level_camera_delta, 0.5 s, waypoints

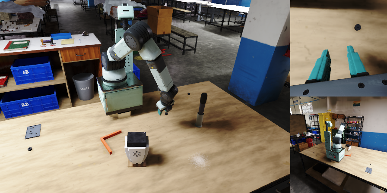R 117 688 972, -6 88 48, 84 -21 50, 36. Camera 797, 1 52 86, 100 -1 0

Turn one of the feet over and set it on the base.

R546567592516533533500
